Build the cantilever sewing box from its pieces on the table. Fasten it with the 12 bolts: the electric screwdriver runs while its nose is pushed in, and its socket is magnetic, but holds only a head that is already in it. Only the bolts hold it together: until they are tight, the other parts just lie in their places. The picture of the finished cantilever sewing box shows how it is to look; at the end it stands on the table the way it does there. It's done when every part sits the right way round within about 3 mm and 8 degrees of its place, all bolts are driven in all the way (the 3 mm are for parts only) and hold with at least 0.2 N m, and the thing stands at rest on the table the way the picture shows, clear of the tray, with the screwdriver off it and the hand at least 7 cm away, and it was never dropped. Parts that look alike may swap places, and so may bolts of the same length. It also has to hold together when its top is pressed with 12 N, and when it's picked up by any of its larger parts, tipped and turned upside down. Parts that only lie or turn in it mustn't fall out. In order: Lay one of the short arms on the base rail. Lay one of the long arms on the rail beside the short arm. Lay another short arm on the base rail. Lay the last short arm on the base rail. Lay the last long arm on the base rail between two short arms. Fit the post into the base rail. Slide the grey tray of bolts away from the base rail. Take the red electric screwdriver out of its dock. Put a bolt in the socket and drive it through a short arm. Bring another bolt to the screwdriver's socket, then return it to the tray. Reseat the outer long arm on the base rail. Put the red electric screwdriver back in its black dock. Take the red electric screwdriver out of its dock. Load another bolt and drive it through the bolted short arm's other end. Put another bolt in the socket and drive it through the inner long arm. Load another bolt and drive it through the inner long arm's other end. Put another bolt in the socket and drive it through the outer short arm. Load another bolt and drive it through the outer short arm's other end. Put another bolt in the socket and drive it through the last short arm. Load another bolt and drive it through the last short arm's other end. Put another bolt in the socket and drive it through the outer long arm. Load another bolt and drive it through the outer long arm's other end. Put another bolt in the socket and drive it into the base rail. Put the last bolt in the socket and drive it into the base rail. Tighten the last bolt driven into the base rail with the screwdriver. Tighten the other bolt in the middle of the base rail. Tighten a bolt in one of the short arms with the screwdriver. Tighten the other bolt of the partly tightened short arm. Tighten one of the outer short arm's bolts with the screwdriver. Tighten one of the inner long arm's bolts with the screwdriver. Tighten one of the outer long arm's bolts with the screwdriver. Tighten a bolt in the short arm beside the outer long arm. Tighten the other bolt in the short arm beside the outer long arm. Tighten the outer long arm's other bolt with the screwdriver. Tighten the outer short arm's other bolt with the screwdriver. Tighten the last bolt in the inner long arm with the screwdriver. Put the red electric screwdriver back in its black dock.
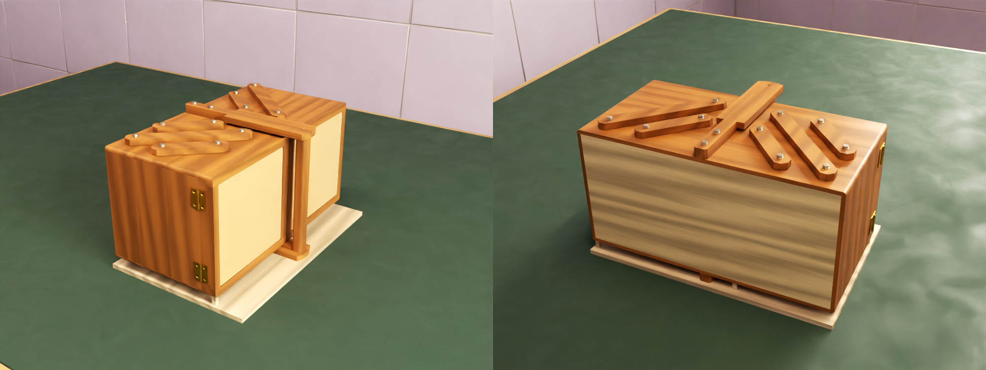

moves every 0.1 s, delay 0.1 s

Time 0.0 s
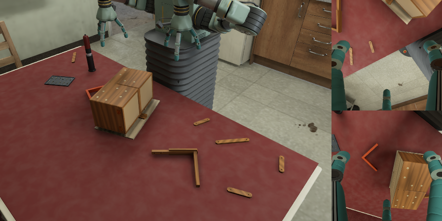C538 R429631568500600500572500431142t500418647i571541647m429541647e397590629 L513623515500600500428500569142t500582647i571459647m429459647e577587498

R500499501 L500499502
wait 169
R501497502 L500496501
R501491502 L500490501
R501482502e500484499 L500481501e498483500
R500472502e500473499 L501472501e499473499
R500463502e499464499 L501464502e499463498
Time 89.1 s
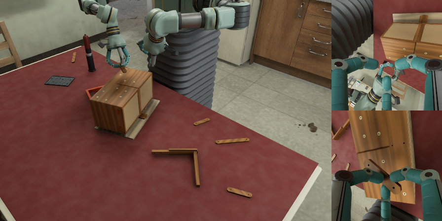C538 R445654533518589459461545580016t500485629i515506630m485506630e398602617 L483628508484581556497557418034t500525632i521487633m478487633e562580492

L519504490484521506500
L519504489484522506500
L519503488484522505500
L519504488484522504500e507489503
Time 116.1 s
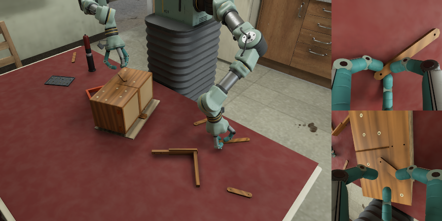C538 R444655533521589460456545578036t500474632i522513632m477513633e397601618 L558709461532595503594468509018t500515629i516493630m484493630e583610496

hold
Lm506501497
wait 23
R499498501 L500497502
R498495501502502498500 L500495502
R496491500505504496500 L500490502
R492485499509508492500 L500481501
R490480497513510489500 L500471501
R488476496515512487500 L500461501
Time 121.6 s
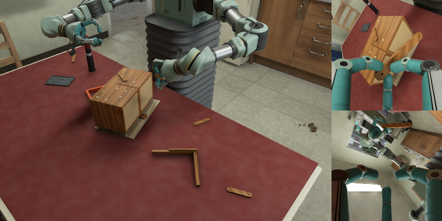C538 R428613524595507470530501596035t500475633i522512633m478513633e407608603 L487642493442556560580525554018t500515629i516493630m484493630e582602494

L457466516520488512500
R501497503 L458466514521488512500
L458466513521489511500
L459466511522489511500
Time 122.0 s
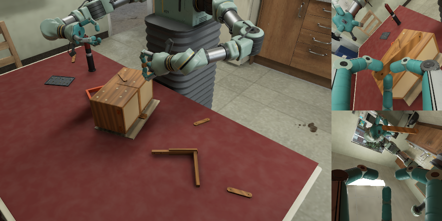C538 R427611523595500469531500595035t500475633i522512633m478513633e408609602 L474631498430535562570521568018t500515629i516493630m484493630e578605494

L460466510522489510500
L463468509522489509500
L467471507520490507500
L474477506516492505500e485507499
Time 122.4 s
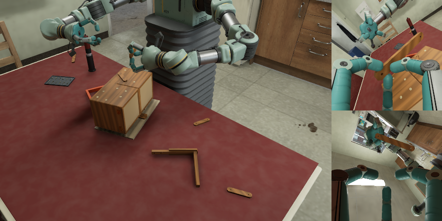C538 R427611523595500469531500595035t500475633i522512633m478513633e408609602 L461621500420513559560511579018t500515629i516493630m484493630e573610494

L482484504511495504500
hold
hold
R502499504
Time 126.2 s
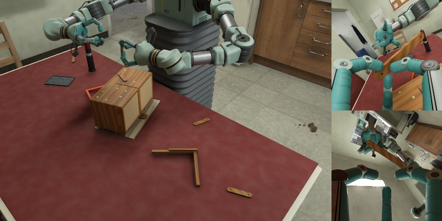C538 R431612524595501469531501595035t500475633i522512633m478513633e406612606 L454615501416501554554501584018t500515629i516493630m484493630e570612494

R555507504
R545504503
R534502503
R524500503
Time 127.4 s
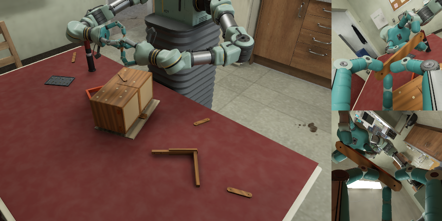C538 R454615524595502470530503595030t500477632i520512632m480512632e406623612 L454615501416501554554501584018t500515629i516493630m484493630e570612494

Rt500506497i493496496m507496496
Ri494497497m506497497
Rt500503500i494497498
R500499502m506497497
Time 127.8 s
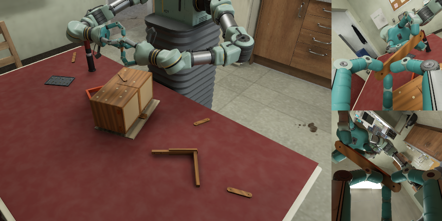C538 R454615524595502470530503595019t500484629i516508630m484509630e406623612 L454615501416501554554501584018t500515629i516493630m484493630e570612494

hold
hold
hold
hold
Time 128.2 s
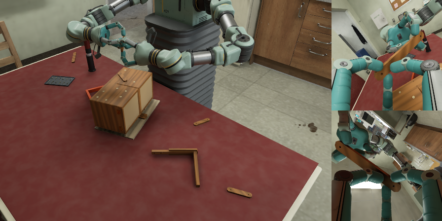C538 R454615524595502470530503595018t500485629i515508630m484508631e406623612 L454615501416501554554501584017t500515629i516493630m484494630e570612494

hold
R501498501
hold
hold
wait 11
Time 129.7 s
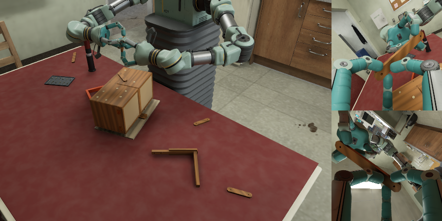C538 R454615524595502470530503595017t500485629i515507630m484508631e406623612 L454615501416501554554501584017t500515629i516493630m484493630e570612494

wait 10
Lt500501500i495501498m505500498
Lt500502501i498499500m502499500
Lt500507503i503496502m497496502
Lt500507503i504495502m496495503
Li505496502m495495502
Li503498501m497498501
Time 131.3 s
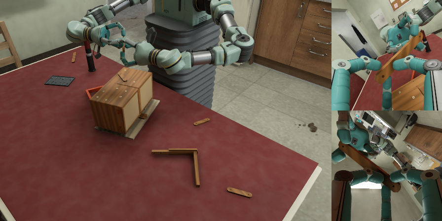C538 R454615524595502470530503595017t500485629i515507630m484507630e406623612 L454615501416501554554501584027t500522632i518490632m482489632e570612494

hold
L501498501
L503498502t500502500i501499500m499499500
L508498503
R500499502500499501500 L515498504
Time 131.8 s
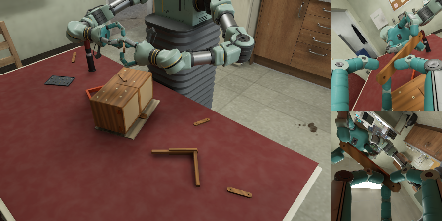C538 R454615524595502470530503595016t500485629i515507630m484507630e406623612 L454615501416501554554501584031t500524633i521488632m479488633e570612494

R501499503 L524498505
R502501505499498504500 L535499505
R503503507499497508500 L546500504
R505505510498495514500 L554501504
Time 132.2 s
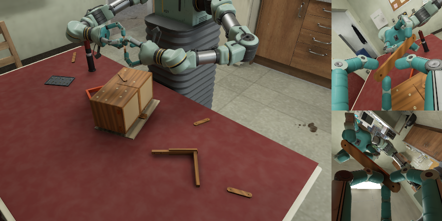C538 R454616524596503471529504596016t500485629i515507630m484507630e406623611 L460615502416501554554501584034t500525633i521487632m479487633e576611494

R507507513498494519500 L557500504500500500500
R508509514497493523500 L552500505
R507511515497492525500 L541499505
R505512515496492525500 L527499504
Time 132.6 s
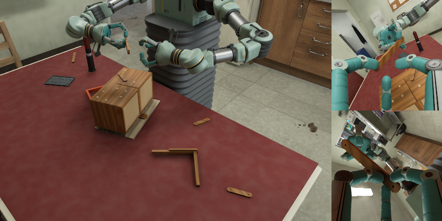C538 R457619528595521477521511597016t500485629i515507630m484507630e403615611 L478615502416501554554501584034t500525633i521487632m479487633e593608499

R503512515496492525500
R501512515496492525500
R501512515496492526500
R500512515496493526500
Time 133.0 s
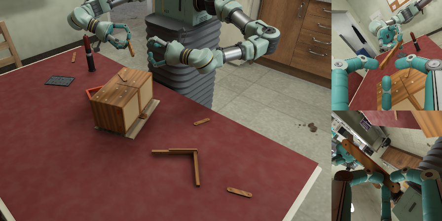C538 R457623532588544483510518598016t500485629i515507630m484507630e402607611 L483615503416501554554501584034t500525633i521487632m479487633e596608501

R500511515495493526500
R499511514494493525500
R498511514494493525500
R496513513493494525500
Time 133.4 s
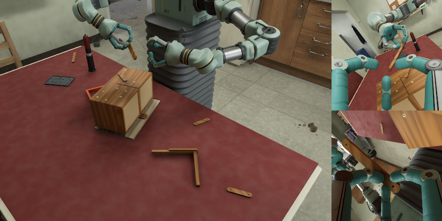C538 R457627535576563486498523597016t500485629i515507630m484507630e400601612 L483615503416501554554501584034t500525633i521487632m479487633e596608501

R495513513493494525500
R494513513492494525500
R494513513492494525500
R493513513492494525500
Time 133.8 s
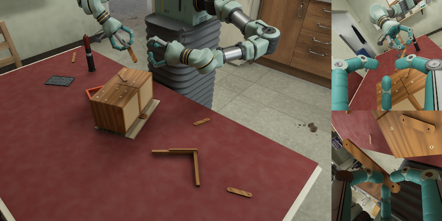C538 R456632538559580486486527595016t500485629i515507630m484507630e399594614 L483615503416501554554501584034t500525633i521487632m479487633e596608501

R492513512491494524500
R491515512490494524500
R491516511490494524500
R491516510489494524500
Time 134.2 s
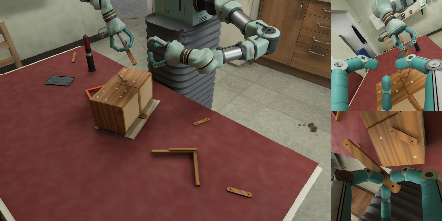C538 R452638542535592481471530591016t500485629i515507630m485507630e398587616 L483615503416501554554501584034t500525633i521487632m479487633e596608501

R492515510489494523500
R493513509490495519500
R495509508492496515500
R501495500502501496500
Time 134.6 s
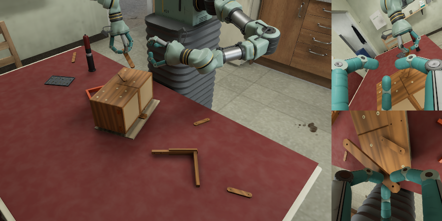C538 R449642544515595473459531586016t500485629i515506630m485507630e398584617 L483615503416501554554501584034t500525633i521487632m479487633e596608500

R503492498
hold
hold
hold
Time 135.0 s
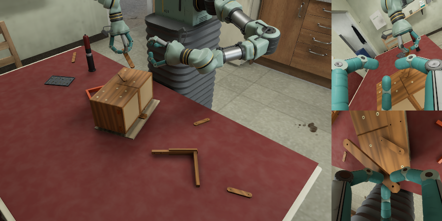C538 R450641544519595475461531587016t500485629i515506630m485507630e398584616 L483615503416501554554501584034t500525633i521487632m479487633e596608500

hold
hold
hold
hold
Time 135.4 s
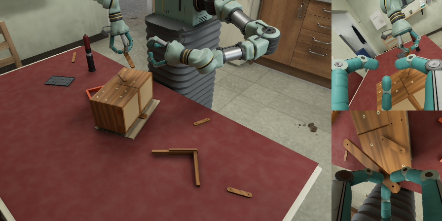C538 R450641544520595475462531587016t500485629i515506630m485507630e398585616 L483615503416501554554501584034t500525633i521487632m479487633e596608501

R500498501500501498500
R502496500501501496500 L500499501
R501498501499501498500 L500500501
R498503503496499505500
R497508505494497510500
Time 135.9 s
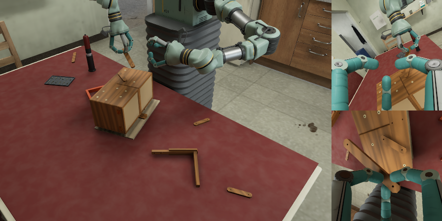C538 R450641543522594475463531588016t500485629i515506630m485507630e398585617 L483615503416501554554501584034t500525633i521487632m479487633e596608500

R496508506494497512500
R497505505495497509500
hold
R499500502
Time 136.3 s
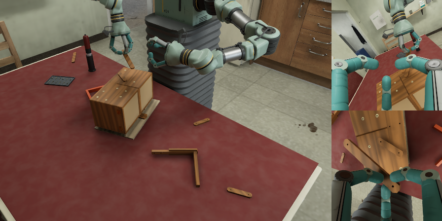C538 R449643544513595471458532585016t500485629i515506630m485507630e398584617 L483616503416501554554501584034t500525633i521487632m479487633e596608500

hold
hold
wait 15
R500501501
R500507501
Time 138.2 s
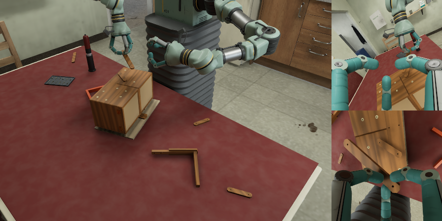C538 R449643544512595470456532584016t500485629i515506630m485507630e398584617 L483616502416501554554501584034t500525633i521487632m479487633e596608500

R501516501500499501500
R501528501500498501500
R501536501
R501540502500497500500
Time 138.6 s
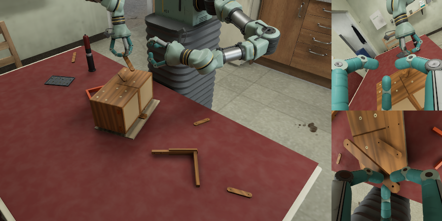C538 R449647544511595470456532584016t500485629i515506630m485507630e398586617 L483616502416501554554501584034t500525633i521487632m479487633e596608500

R500537503
R499532504
R498526504
R498521504
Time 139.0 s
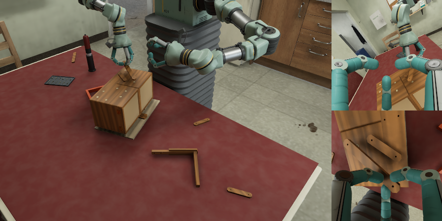C538 R449660544512595471454531583016t500485629i515506630m485507630e398595616 L483616502416501554554501584034t500525633i521487632m479487633e596608500

R499517504
R499513503
R499509502
hold
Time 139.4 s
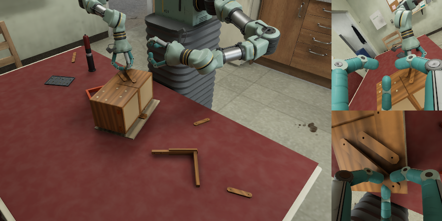C538 R449665545512595471453532583016t500485629i515507630m484507630e398598617 L483616503416501554554501584034t500525633i521487632m479487633e596608500

hold
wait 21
Rt500499501i496500498m504499498
Rt500496503i500502500m501501500
Rt500493504i503504502m497503502
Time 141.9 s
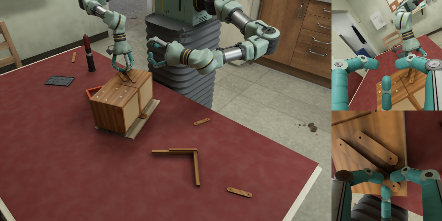C538 R448666545512595470453532583016t500485629i515507630m484507631e398599617 L483616502416501554554501584034t500525633i521487632m479487633e596608500

Ri504504503m497504502
Rt500494503m497504502
R501499502i503502501m496504502
Rt500498500m495504502
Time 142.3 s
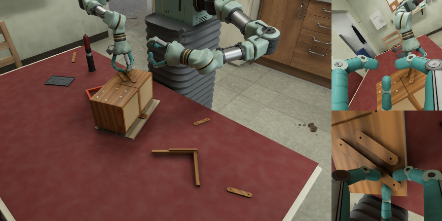C538 R448666545512595471453532583025t500479633i518510632m483509632e398599617 L483616502416501554554501584034t500525633i521487632m479487633e596608500

Ri502502500m495504502
Ri501501500m495504502
hold
Rm496504502
hold
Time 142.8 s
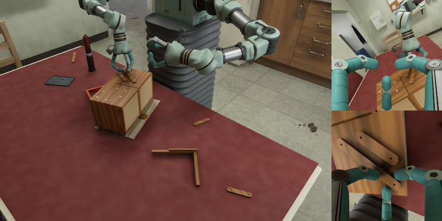C538 R448666545512595471453532583031t500477632i520512633m480511632e398598617 L483616502416501554554501584034t500525633i521487632m479487633e596608500

hold
Rm496503503
hold
Rm497503503
hold
Rm497503503
hold
hold
Rm497503503
hold
hold
hold
hold
hold
hold
Rm497502503
hold
hold
hold
hold
hold
hold
hold
Rm496503503
hold
hold
hold
hold
hold
hold
hold
Rm496502503
hold
hold
hold
hold
hold
hold
hold
Rm496503502
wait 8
Rm497502503
hold
hold
hold
hold
hold
Rm496503502
R500497501 L501500502497500500500
R500493501t500499500i501500500m495503502 L503502501494501501500
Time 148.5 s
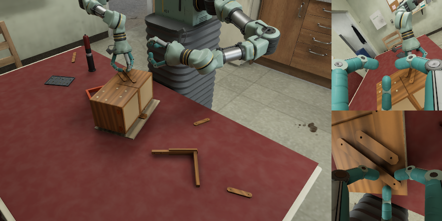C538 R448666545512595471453531583031t500476633i520512633m480512633e398598617 L483616502416501554554501584034t500525633i521487632m479487633e596608500

R500481501m495503502 L505505501488501502500
R501468502499500500500m496502501 L507509500483501503500
R501463502t500499500m501499499 L509512500478501503500
R501465503m503498498 L510514500475502503500
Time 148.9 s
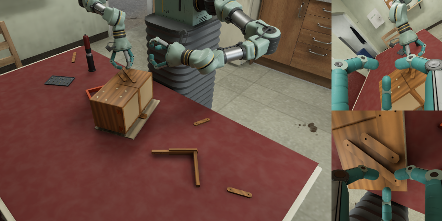C538 R448661545512595471454532583036t500476632i521512633m475514634e398596617 L484618502416505554554512583034t500525633i521487632m479487633e597607501

R501476502 L511515499473502504500
L511515498473503504500
L511515497473504504500
R500497501 L511515497473504503500
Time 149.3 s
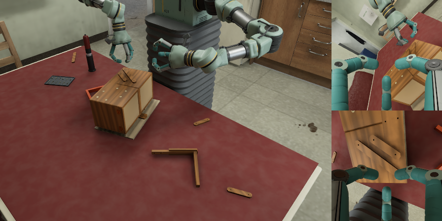C538 R449654545512595470454532583034t500475633i521512633m478513633e397591617 L487623501417516553555536575034t500525633i521487632m479487633e599606502

L512514497473505503500
R500498502 L512514498473505503500
L513513498473506504500
L513513498473507504500
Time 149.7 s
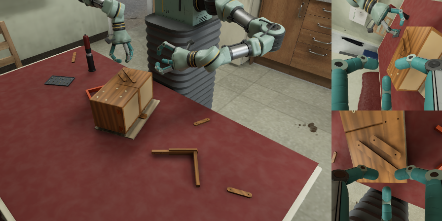C538 R449653545512595470453532583034t500475633i521512633m478512633e397590617 L491628500418527551556557560034t500525633i521487632m479487633e601605502

L513514497474507503500
L513514497474508503500
L513515496474508503500
L513515496474509503500
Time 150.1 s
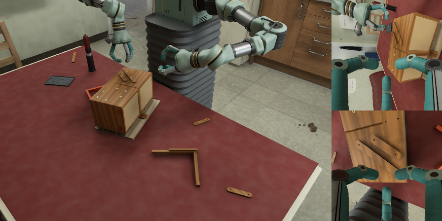C538 R449653545512595470454532583034t500475633i521512633m478512633e397590617 L495634498421538548557574534034t500525633i521487632m479487633e603604504

L514515496474509503500
L514515497474510502500
L514515497475511502500
L514515497475511502500
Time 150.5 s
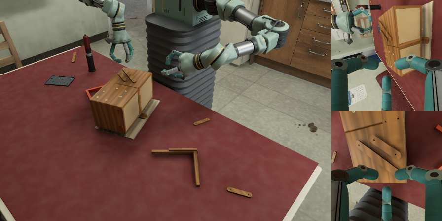C538 R449653545512595470454532583034t500475633i521512633m478512633e397590617 L499638497424547544557582511034t500525633i521487632m479487633e605603505

L514515496475512502500
L513515496475512502500
L513515495476513501500
L513515495476513501500
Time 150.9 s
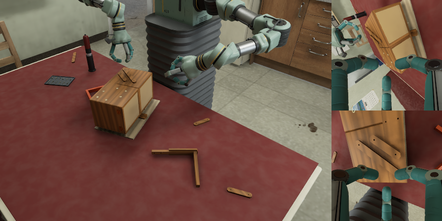C538 R449653545512595470454532583034t500475633i521512633m478512633e397590617 L503644495427556540554582483034t500525633i521487632m479487633e607602506

L514515495476514501500
L515515494476514501500
L515515495476515501500
L515515495477515500500
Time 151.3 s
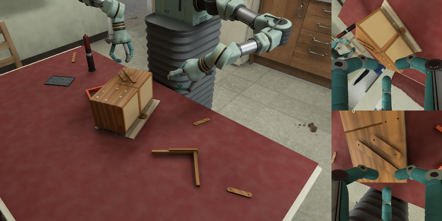C538 R449653545512595470454532583034t500475633i521512633m478512633e397590617 L507649492432564536548576456034t500525633i521487632m479487633e608602506

L515515495477515500500
L515515495478516500500
L515515494478516500500
L516515494478517500500
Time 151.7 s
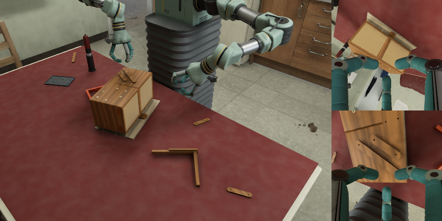C538 R449653545512595470454532583034t500475633i521512633m478512633e397590617 L512654490437571530539563433034t500525633i521487632m479487633e610601507

L516516494478517499500
L516516494478517499500
L515516495479518498500
L515516495479518498500
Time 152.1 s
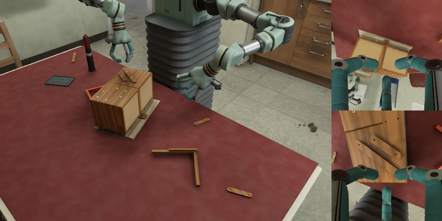C538 R449653545512595470454532583034t500475633i521512633m478512633e397590617 L517659488441577524525546415034t500525633i521487632m479487633e611601508

L515516495480519498500
L515516495480519498500
L515515495480519498500
L515514495481519498500
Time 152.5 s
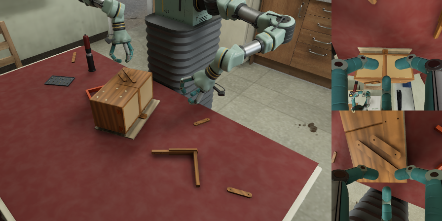C538 R449653545512595470454532583034t500475633i521512633m478512633e397590617 L522665485447583518506524403034t500525633i521487632m479487633e613600509

L515514495481519497500
L515515495481520497500
L515515495481520496500
L515515494482521496500
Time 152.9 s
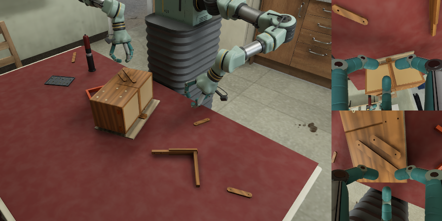C538 R449653545512595470454532583034t500475633i521512633m478512633e397590617 L526670483452587512489507401034t500525633i521487632m479487633e614600510

L515515494482521496500
L516515495483521496500
L516515495483521495500
L516514494483521495500
